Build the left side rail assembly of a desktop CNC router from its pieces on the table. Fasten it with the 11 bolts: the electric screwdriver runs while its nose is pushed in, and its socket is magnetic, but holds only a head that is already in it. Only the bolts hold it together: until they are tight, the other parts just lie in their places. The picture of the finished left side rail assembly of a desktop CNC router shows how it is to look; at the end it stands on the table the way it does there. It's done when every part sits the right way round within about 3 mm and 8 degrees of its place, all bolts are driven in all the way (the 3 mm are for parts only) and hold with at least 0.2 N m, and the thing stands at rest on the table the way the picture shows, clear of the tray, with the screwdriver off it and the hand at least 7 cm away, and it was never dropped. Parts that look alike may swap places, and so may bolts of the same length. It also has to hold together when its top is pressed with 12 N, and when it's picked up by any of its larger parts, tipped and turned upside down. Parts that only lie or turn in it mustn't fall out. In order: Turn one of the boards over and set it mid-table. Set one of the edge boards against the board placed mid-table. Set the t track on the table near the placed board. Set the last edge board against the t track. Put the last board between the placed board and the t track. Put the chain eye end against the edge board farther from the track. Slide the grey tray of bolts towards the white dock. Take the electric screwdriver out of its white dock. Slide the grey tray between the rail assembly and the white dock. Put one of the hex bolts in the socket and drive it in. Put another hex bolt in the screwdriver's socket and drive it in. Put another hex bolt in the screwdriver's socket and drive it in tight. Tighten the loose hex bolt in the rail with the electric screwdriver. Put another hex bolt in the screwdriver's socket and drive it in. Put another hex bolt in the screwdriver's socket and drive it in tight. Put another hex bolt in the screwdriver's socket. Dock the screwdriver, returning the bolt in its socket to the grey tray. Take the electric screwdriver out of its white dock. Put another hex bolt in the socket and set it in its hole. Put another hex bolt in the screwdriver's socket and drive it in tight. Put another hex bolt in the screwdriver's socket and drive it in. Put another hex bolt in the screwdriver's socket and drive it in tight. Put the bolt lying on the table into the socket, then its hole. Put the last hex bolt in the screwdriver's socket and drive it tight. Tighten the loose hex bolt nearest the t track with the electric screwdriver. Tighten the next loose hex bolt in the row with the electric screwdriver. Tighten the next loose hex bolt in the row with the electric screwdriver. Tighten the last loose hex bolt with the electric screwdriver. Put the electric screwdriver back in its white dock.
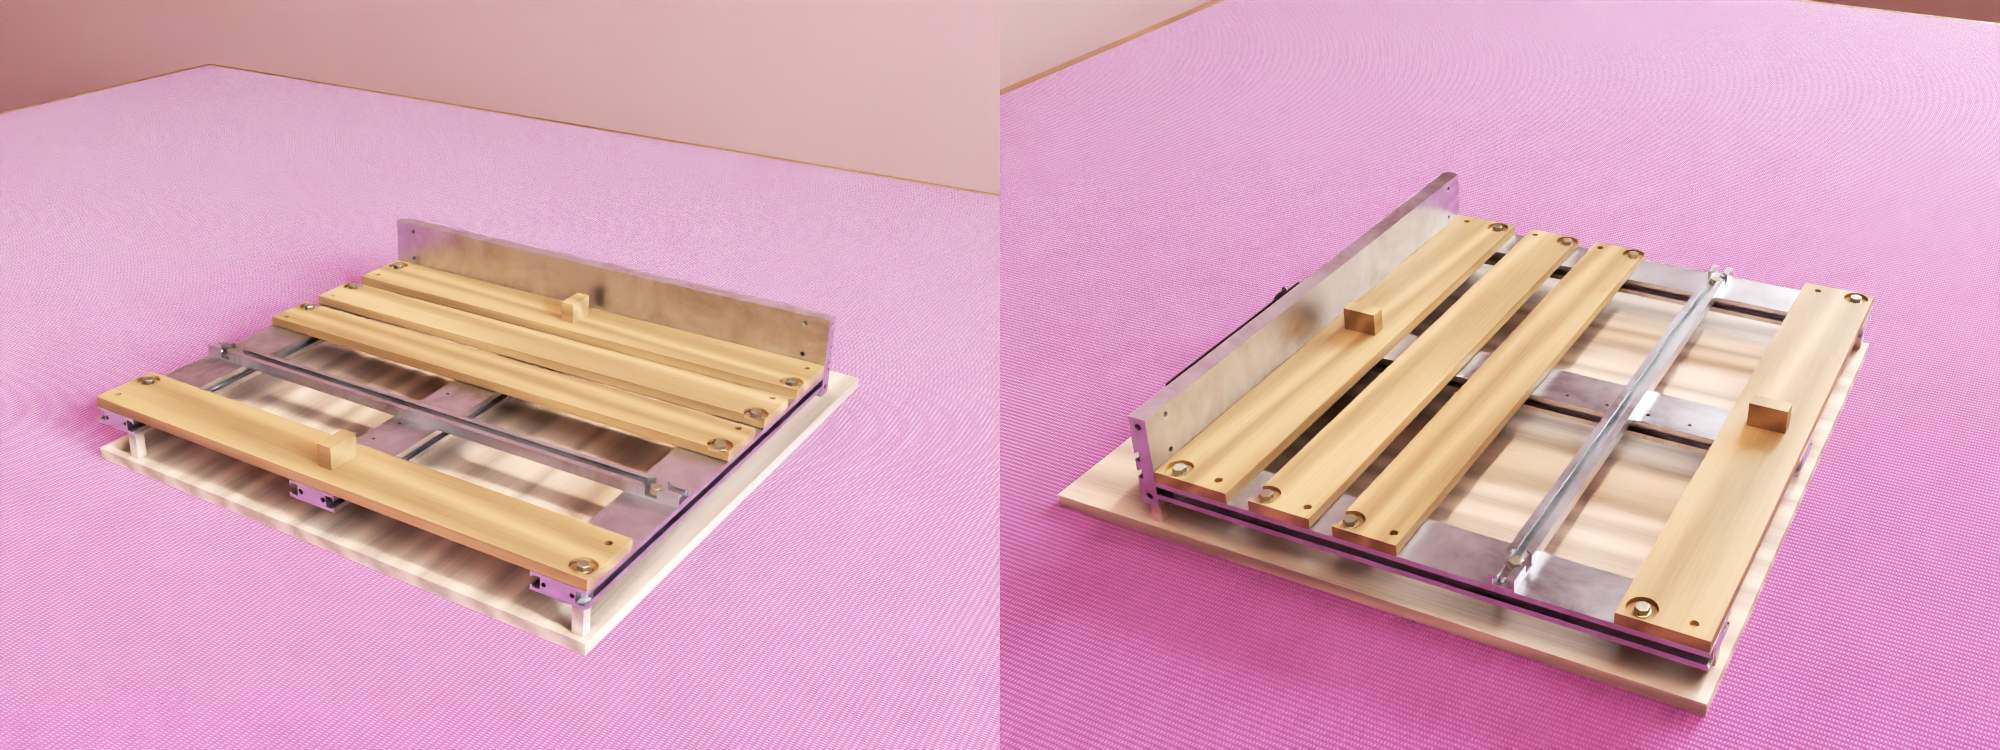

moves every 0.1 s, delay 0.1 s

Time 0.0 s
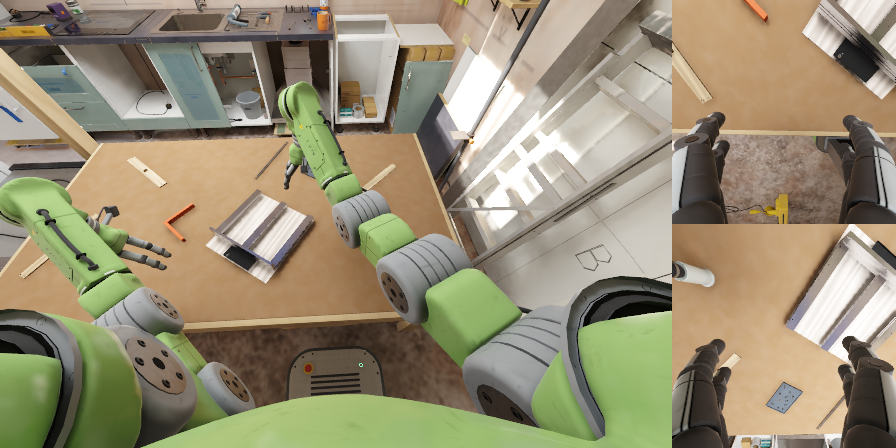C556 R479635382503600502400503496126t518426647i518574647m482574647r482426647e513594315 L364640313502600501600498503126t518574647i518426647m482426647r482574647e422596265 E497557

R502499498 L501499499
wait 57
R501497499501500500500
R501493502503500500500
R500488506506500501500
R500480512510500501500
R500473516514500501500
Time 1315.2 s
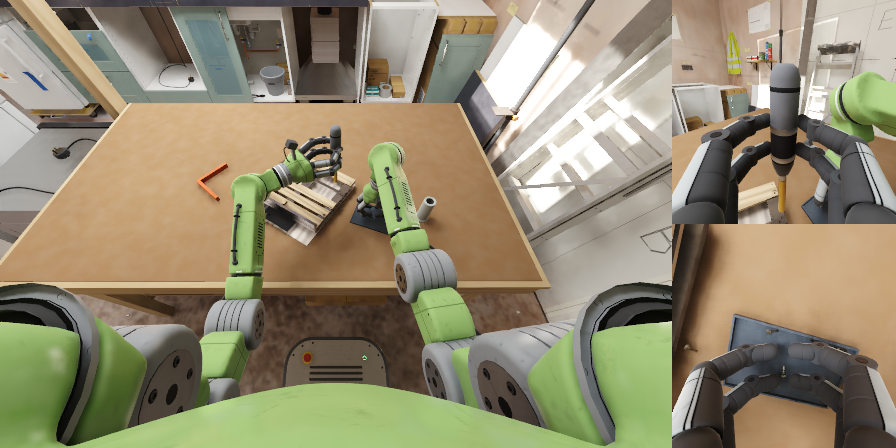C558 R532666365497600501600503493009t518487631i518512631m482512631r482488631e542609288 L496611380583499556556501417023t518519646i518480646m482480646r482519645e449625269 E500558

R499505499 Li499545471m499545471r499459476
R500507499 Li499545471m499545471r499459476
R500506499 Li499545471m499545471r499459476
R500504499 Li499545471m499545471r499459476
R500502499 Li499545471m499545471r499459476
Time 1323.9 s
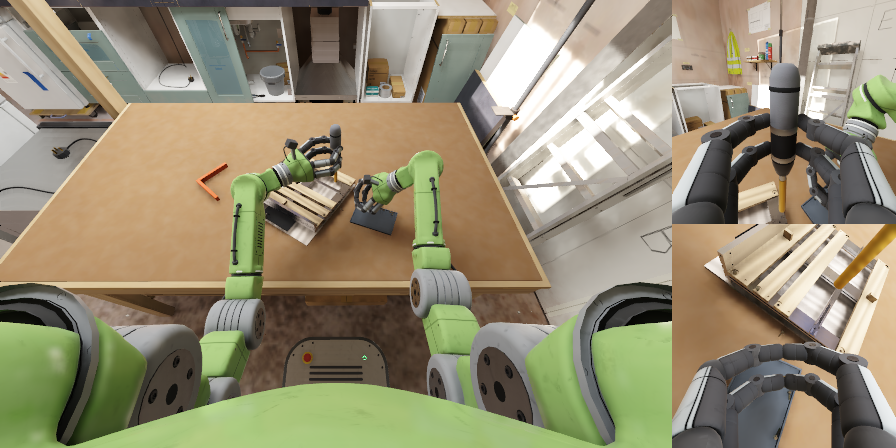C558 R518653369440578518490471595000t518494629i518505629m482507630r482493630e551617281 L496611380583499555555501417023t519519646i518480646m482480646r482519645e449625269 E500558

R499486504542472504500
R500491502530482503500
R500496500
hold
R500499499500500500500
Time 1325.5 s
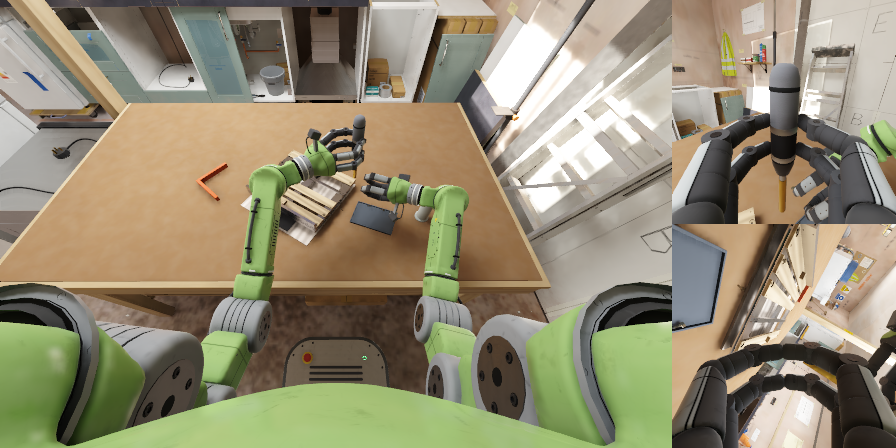C558 R523637375418527551451421463000t518494629i518505629m482507630r482493630e555631270 L514601376584499554554500416023t519519646i518480646m482480646r482519645e452623269 E500558

R519490500551501488500 L543470490501502500500
R520491499548505487500 L537475491
R520492498542507487500 L529481493500501500500
R515495497531506490500 L518491495
R509497497520505493500 L508498497
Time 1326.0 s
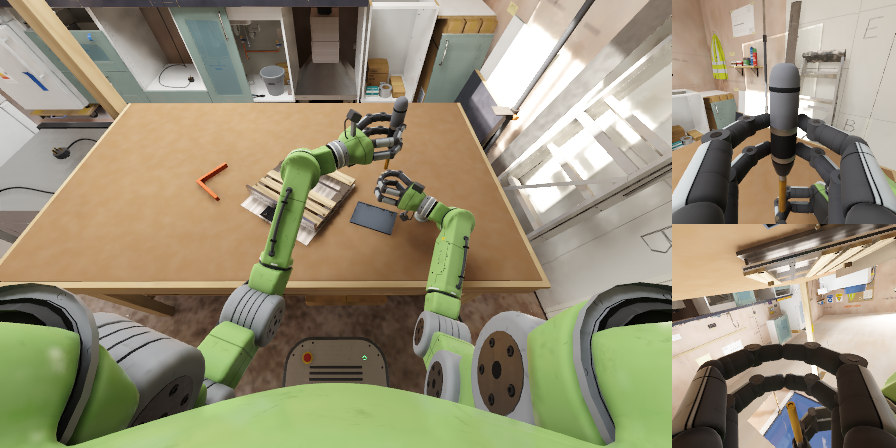C558 R533631375424495565436487424000t518494629i518505629m482507630r482493630e555637263 L534588372586500552552501414023t519519646i518480646m482480646r482519645e458618272 E500558

R504499498510503497500
L499499499
hold
hold
hold
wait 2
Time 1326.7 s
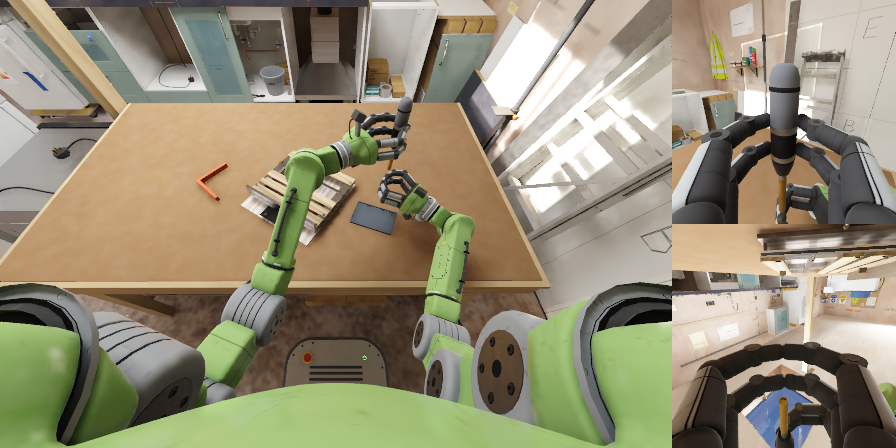C558 R535630374426489566433499425000t518494629i518505629m482507630r482493630e555638261 L535589372586500552552501414023t519519646i518480646m482480646r482519645e459618273 E500558

hold
hold
hold
hold
hold
hold
hold
hold
Lt499471486
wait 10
L499500499
L498502499
L497505499
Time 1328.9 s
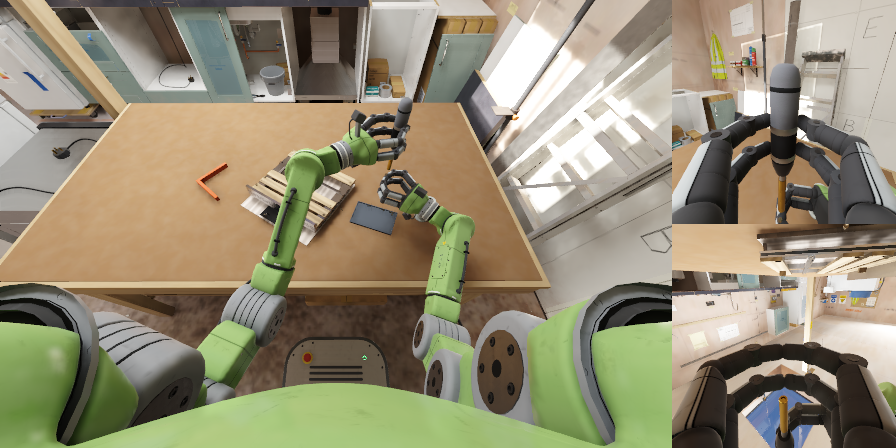C558 R535630374426489566433499425000t518494629i518505629m482507630r482493630e554638261 L535589372586500552552501414023t518519646i518480646m482480646r482519645e459618273 E500558

L497508499
L498508500
L499505500t501470486
L499504499
L499505498
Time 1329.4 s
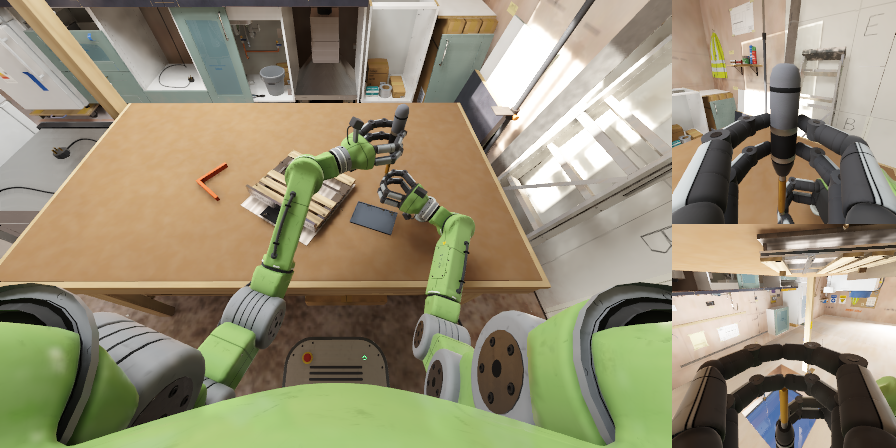C558 R535630374426489566433499425000t518494629i518505629m482507630r482493630e555638261 L534593372586499552552501414023t518519646i518480646m482480646r482519645e459619272 E500558

L499506498
L499507499
L499507499
L499505499
L499504499m500544472
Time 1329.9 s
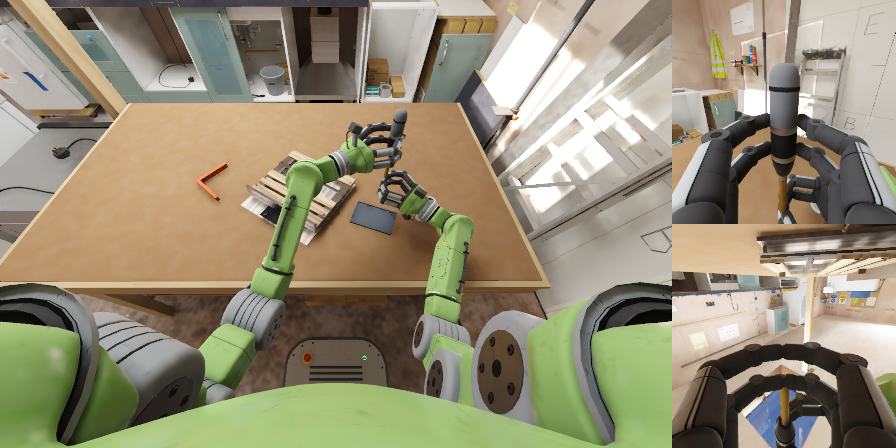C558 R535631374426489566433499425000t518494629i518505629m482507630r482493630e554638261 L534596372586499552552501414023t519519646i518480646m482480646r482520645e458621271 E500558

hold
hold
L499503498
hold
L499503498
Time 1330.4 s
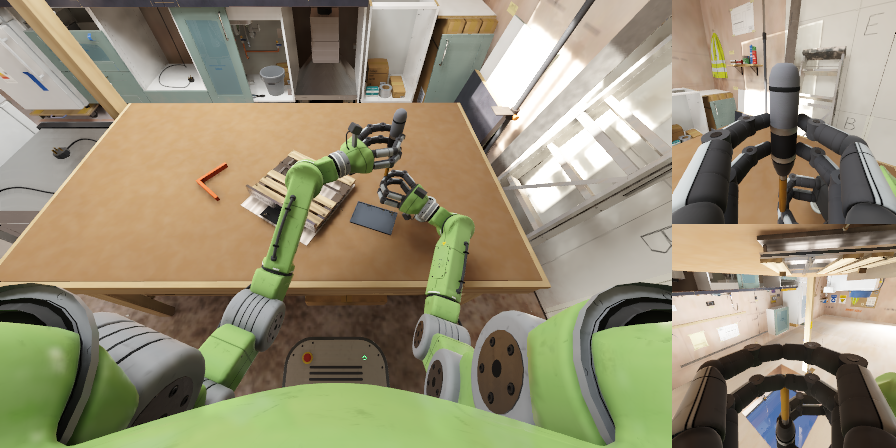C558 R535631374426489566433499425000t518494629i518505629m482507630r482493630e554638261 L534596372586499552552501414023t519519646i518480646m482480646r482520645e458621271 E500558

L500503498t499470485
hold
L500503499
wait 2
L499502499
L499501498
L499499498
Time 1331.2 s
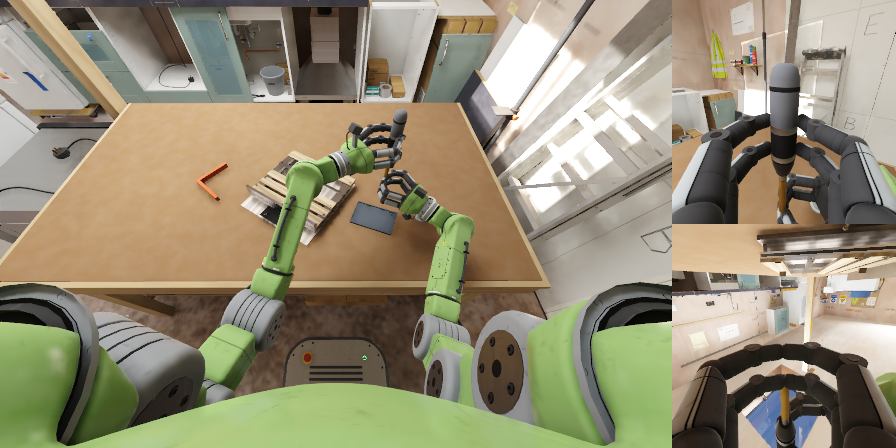C558 R535631374426489566433499425000t518494629i518505629m482507630r482493630e555638261 L534596372586499552552501414023t518519646i518480646m482480646r482520645e458621271 E500558

L500498499t500470485
hold
hold
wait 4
Rt500505498i500492496m500491495r500509495
Rt500503498i500494497m500493496r500507496
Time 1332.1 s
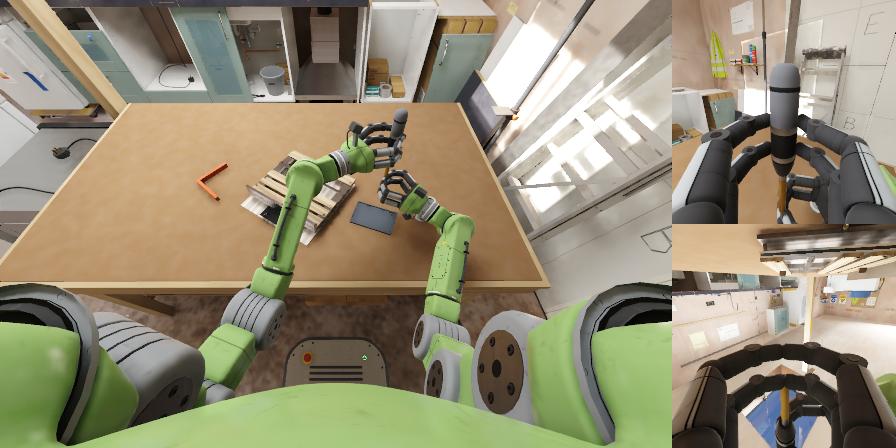C558 R535631374426489566433499425000t518494629i518505629m482507630r482493630e555638261 L534595372586500552552501414023t518519646i518480646m482480646r482520645e458620271 E500558

Rt500503499i500496498m500494497r500506497
R500501498t500502499i500496498m500495497r500505497
R500503498i500497498r500504498
R500507498t500502499i500497498m500496498
R500511498
R500514498t500501499r500504498
R500513498t500502499 Lr500458475
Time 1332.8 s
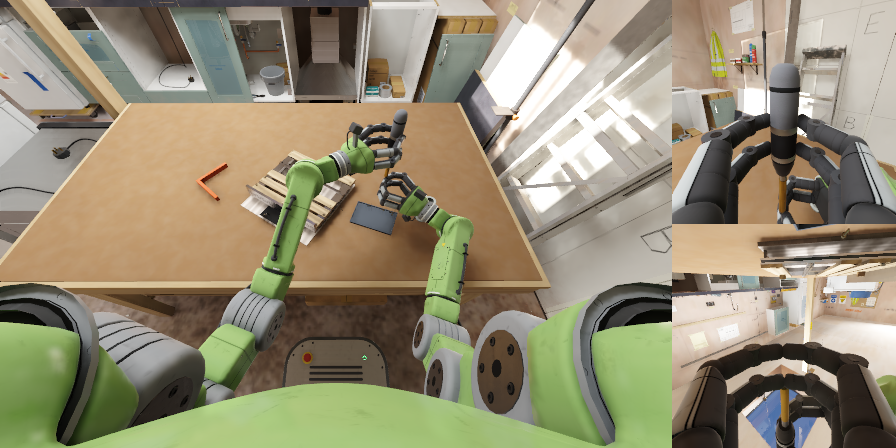C558 R535634374426489566433499425000t518493630i518506629m482506630r482494630e555638261 L534596372586500552552501414023t518519646i518480646m482480646r482520645e458620271 E500558

hold
R499501499i500497499
hold
hold
hold
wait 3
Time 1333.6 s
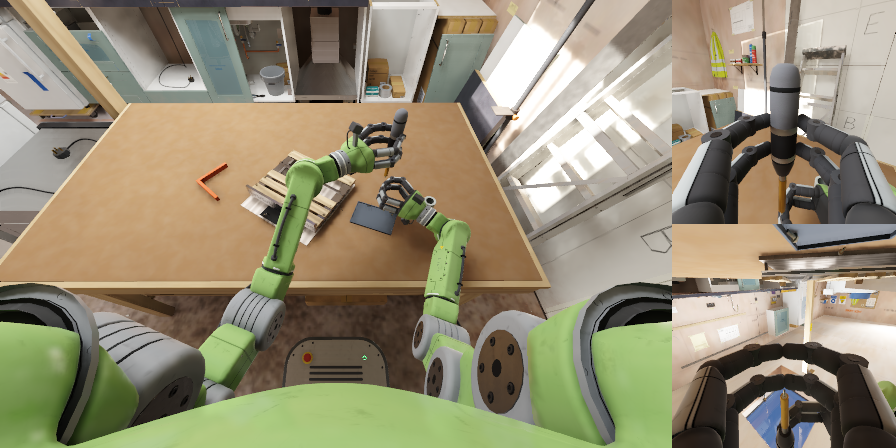C558 R536637374426489566433499425000t518493630i518506630m482506630r482494630e555639261 L534596372586500552552501414023t518519646i518480646m482480646r482520645e458620271 E500558

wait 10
Lm500544473
hold
hold
hold
hold
hold
hold
hold
hold
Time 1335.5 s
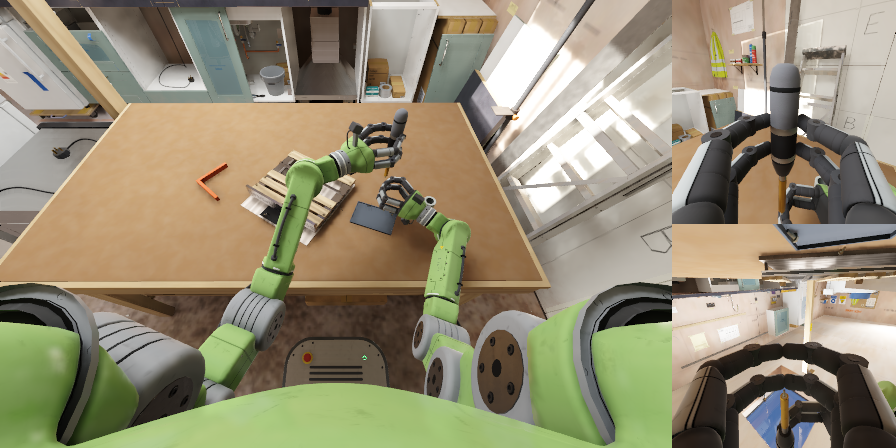C558 R536637374426489566433499425000t518493630i518506630m482506630r482494630e555639261 L534596372586500552552501414023t518519646i518480646m482480646r482520645e458620271 E500558

hold
hold
hold
hold
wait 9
R501499498 L496500498t500470484
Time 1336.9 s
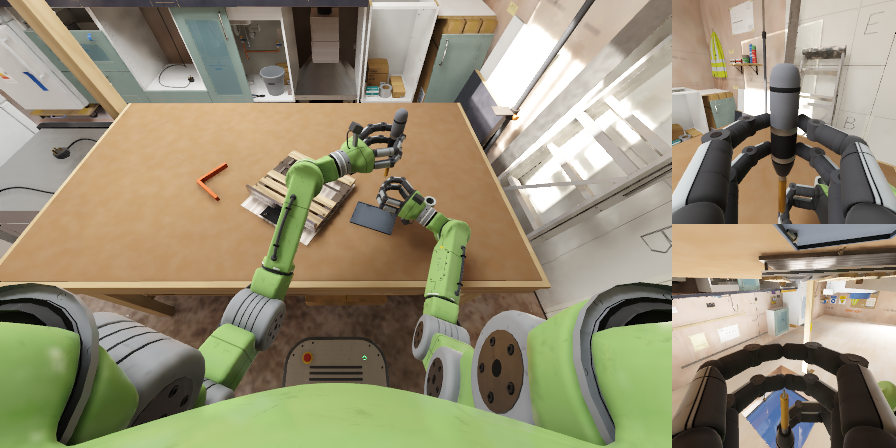C558 R536637374426489566433499425000t518493630i518506630m482506630r482494630e555639261 L534596372586500552552501414023t518519646i518480646m482480646r482520645e458620271 E500558

R504499496 L491503498
R507499493500500499500 L482508498500501500500
R510499489500499497500 L471513498
R509497488499498493500t500500499i500499499m500499499r500501499 L463518497501501499500
R503493491498497488500t500493500i500507500m500507500r500493500 L458522496501501499500
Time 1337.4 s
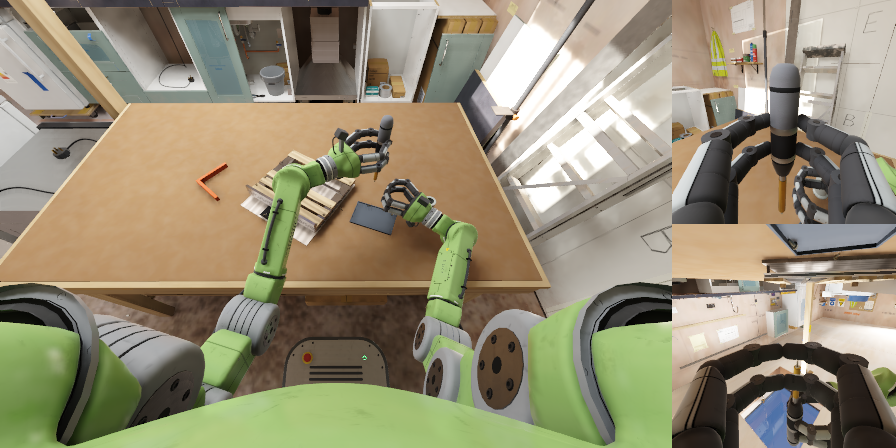C558 R539637370425492566434501425000t518493630i518506630m482506630r482494630e555639260 L524600371586499551551501414023t518519646i518480646m482480646r482519645e456622269 E500558

R495489495497495481500t500485502i500516501m500516501r500484501 L455524495500502500500
R489487499496493476500t500484501i500518501m500518501r500482501 L453524493
R484489501495491473500 L455524493
R481493503495490472500t500495500i500507500 L460524494501501499500
R481498504495489472500t500498500r500497500 L468524496
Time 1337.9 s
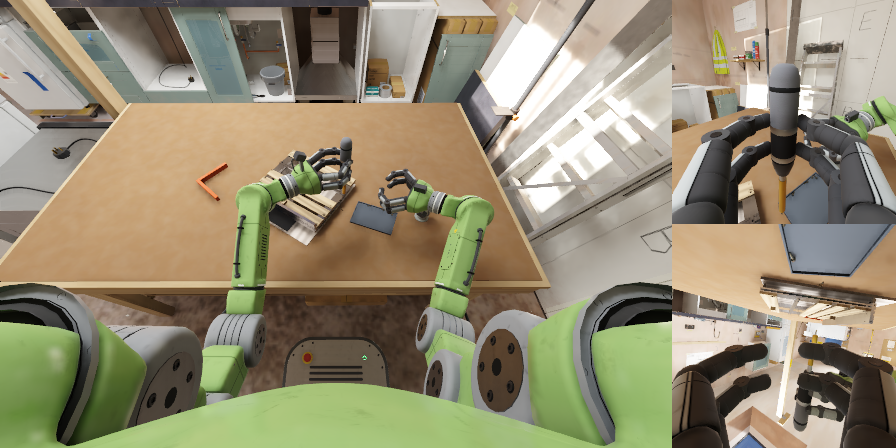C558 R534633369422527556448520417031t518476631i518523631m482523630r482477630e556635264 L501614369587499549549501413023t518519646i518480646m482480646r482519645e450627262 E500558

R485504502495487473500 L477523497500501500500
R489510501494486474500m500501500 L486518498
R492515501494485475500 L494512499
R494516501493484475500 L499506499
R495517501492483476500
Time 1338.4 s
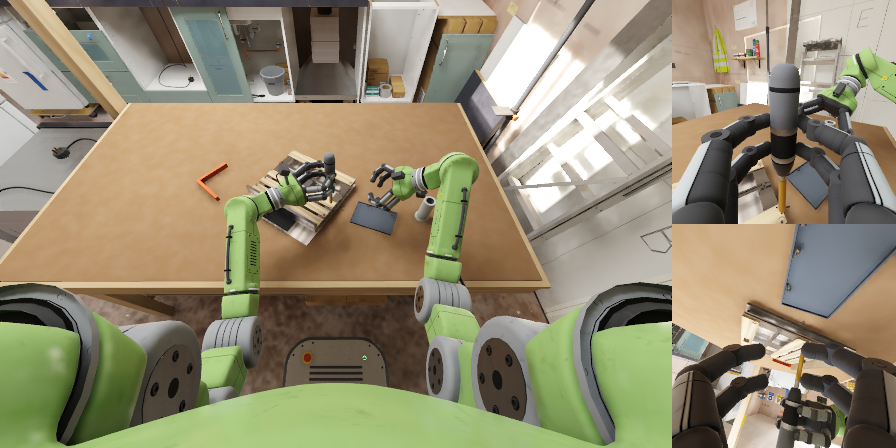C558 R528640370434568532483528406034t518475631i518525631m482525630r482475630e556628279 L492624368588498548548501412023t518519646i518480646m482480646r482519645e448630261 E500558

R495518501492482477500
R495519501492482478500
R495518501491482479500
R495518501490482480500
R495518501491483483500
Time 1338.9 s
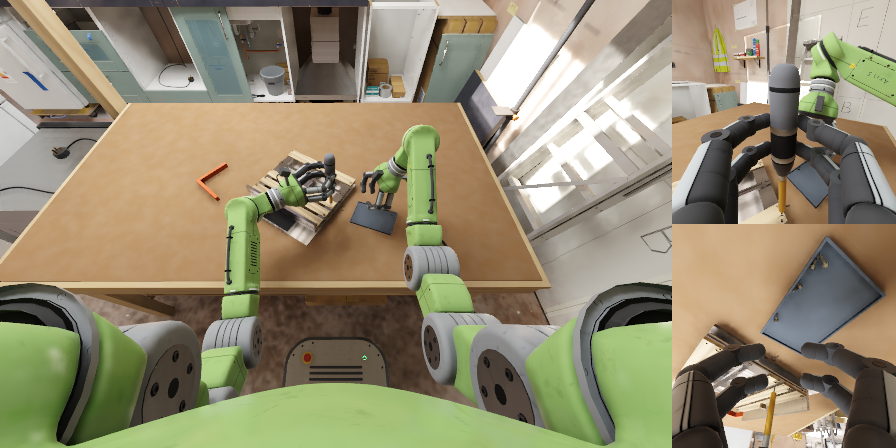C558 R526652370462592500524511404034t518475631i518525631m482525630r482475630e549617295 L492624368588499548548501412023t518519646i518480646m482480646r482519645e448630261 E500558

R496518501492486486500
R498515500495491491500 L500499498
R500509499498496495500
R501504498
hold
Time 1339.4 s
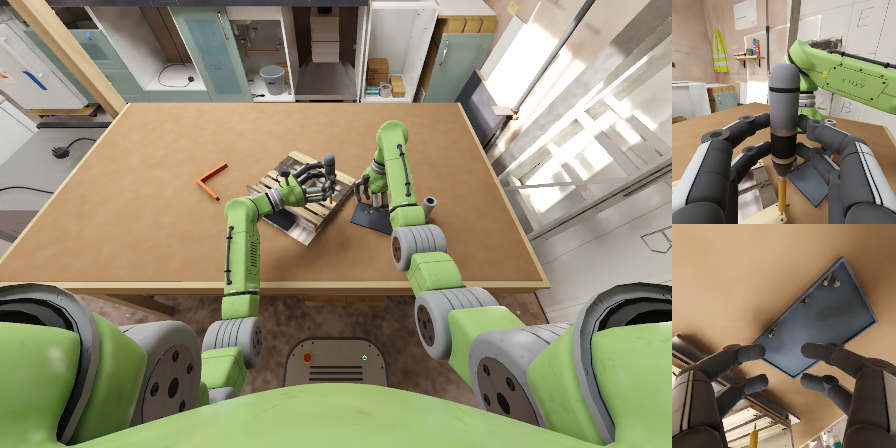C558 R525660370481597484542494410034t518475631i518525631m482525630r482475630e543611305 L492624368588498548548501412023t518519646i518480646m482480646r482519645e448630260 E500558

R500500499500500500500
hold
R500499499
hold
hold
hold
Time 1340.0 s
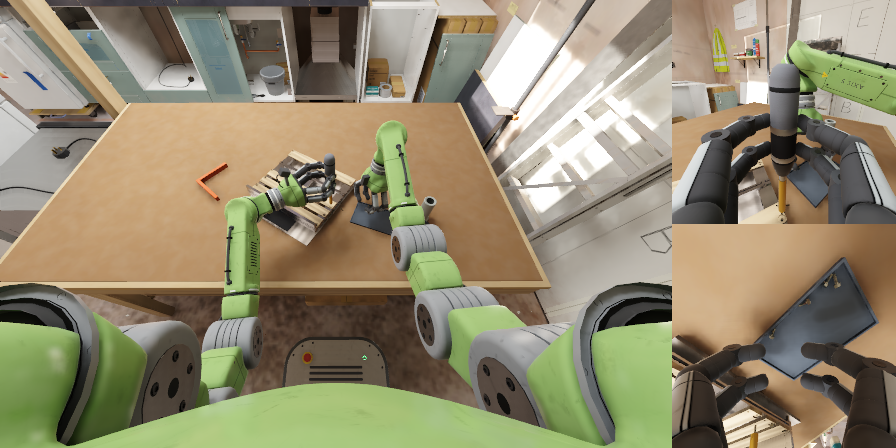C558 R525661370481597484542494410034t518475631i518525631m482525630r482475630e543611305 L492624368588498548548501412023t518519646i518480646m482480646r482519645e448630260 E500558

hold
hold
hold
hold
hold
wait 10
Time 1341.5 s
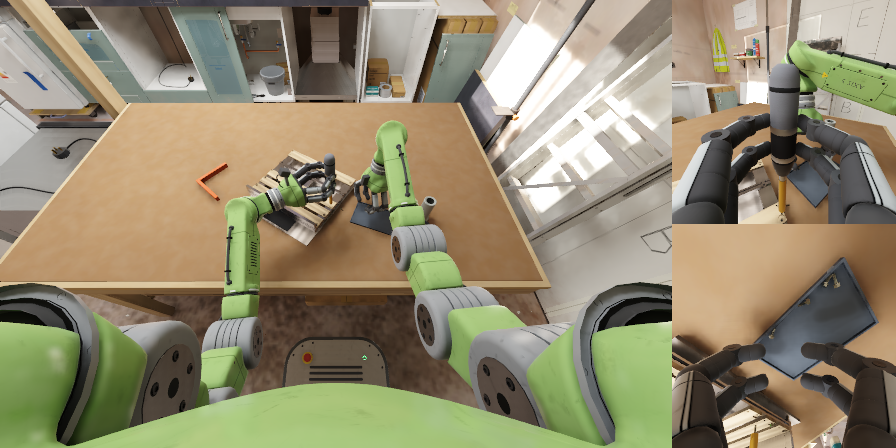C558 R525661370481597484542494410034t518475631i518525631m482525630r482475630e543611305 L492624368588498548548501412023t518519646i518480646m482480646r482519645e448630260 E500558

hold
hold
hold
hold
hold
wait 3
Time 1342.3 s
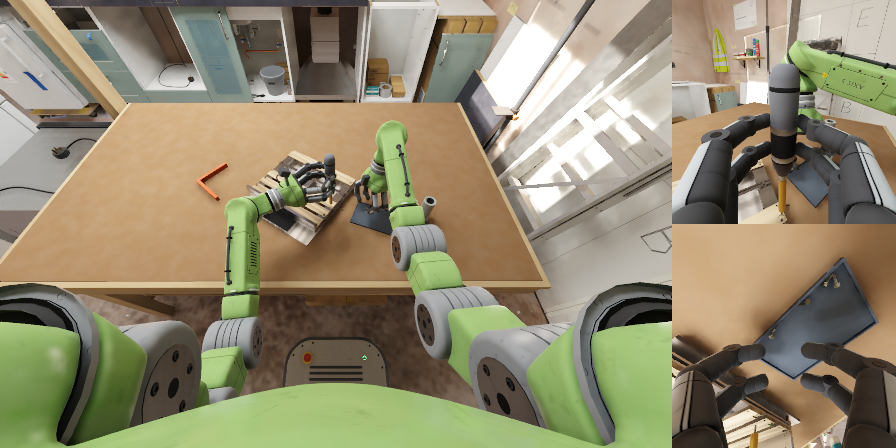C558 R525661370481597484542494410034t518475631i518525631m482525630r482475630e543611305 L492624368588498548548501412023t518519646i518480646m482480646r482519645e448630260 E500558

hold
hold
hold
hold
hold
Lm500543474
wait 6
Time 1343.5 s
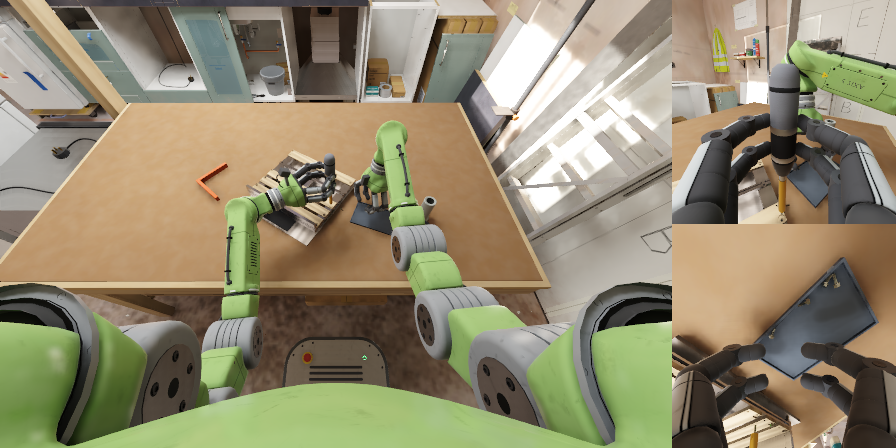C558 R525661370481597484542494410034t518475631i518525631m482525630r482475630e543611305 L492624368588498548548501412023t518519646i518480646m482480646r482519645e448630260 E500558

hold
hold
hold
hold
hold
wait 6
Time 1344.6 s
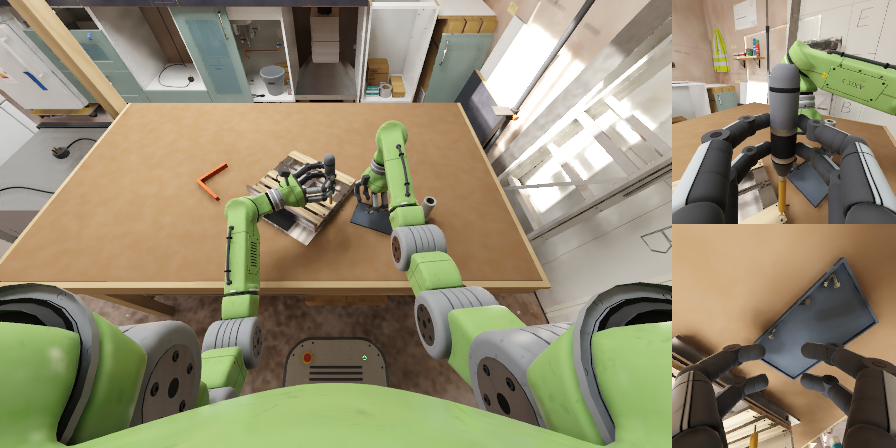C558 R525661370481597484542494410034t518475631i518525631m482525630r482475630e543611305 L492624368588498548548501412023t518519646i518480646m482480646r482519645e448630260 E500558

hold
hold
hold
hold
hold
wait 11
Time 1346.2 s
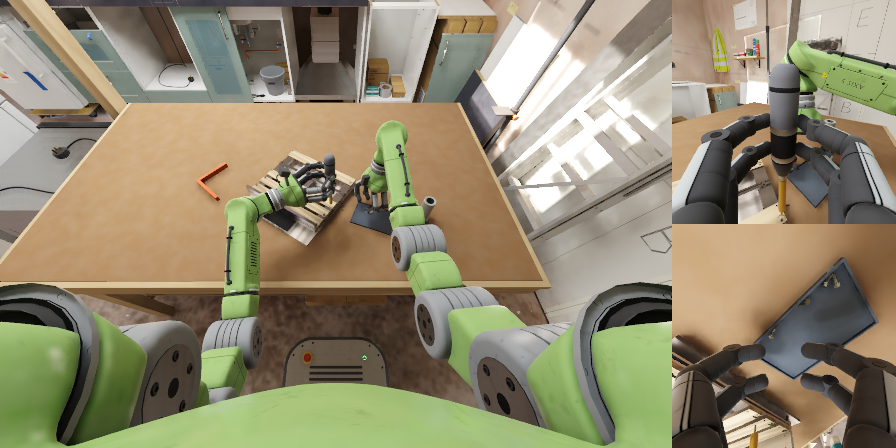C558 R525661370481597484542494410034t518475631i518525631m482525630r482475630e543611305 L492624368588498548548501412023t518519646i518480646m482480646r482519645e448630260 E500558

hold
hold
R500500499 L500499499
R500503498 L500501499
R500507498 L500503499
R501511498 L500504499
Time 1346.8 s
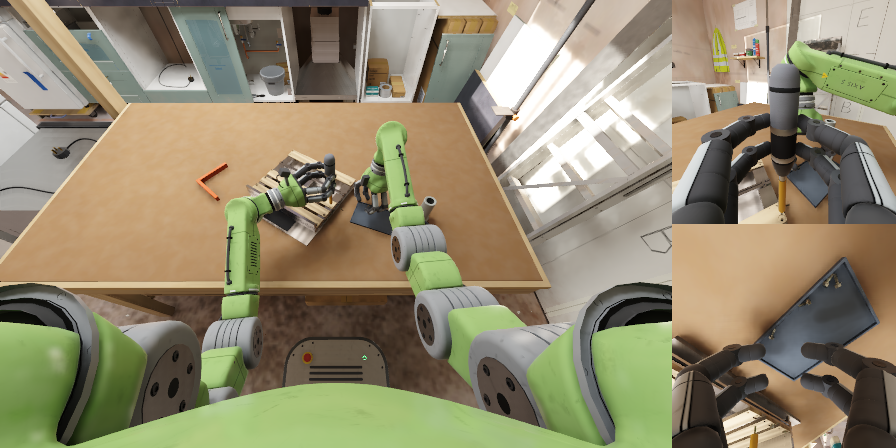C558 R525661370481597484542494410034t518475631i518525631m482525630r482475630e543612305 L492624368588498548548501412023t518519646i518480646m482480646r482519645e448630260 E500558

R501511498 L500503500
R500508499 L500503500
R500505499 L500502499
L500502498
L500501498
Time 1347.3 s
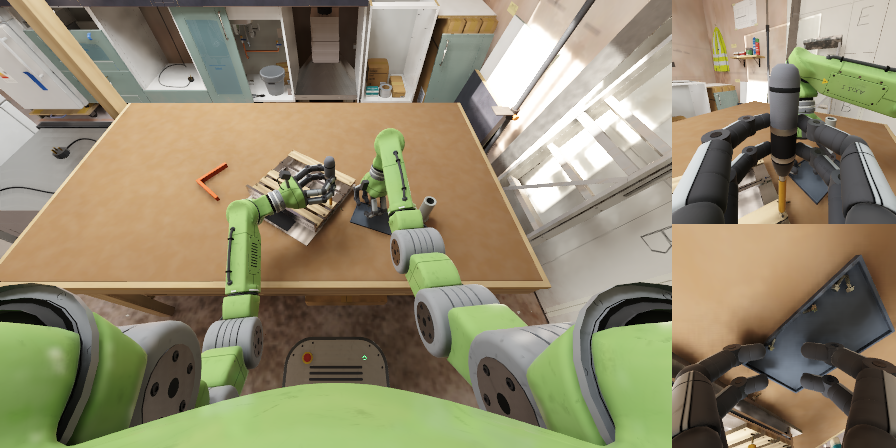C558 R525666370481597484542494410034t518475630i518525631m482525630r482475630e543614304 L492627368588498548548501412023t518519646i518480646m482480646r482519645e448630260 E500558

L500501499
L500501499
hold
hold
L500500499
hold
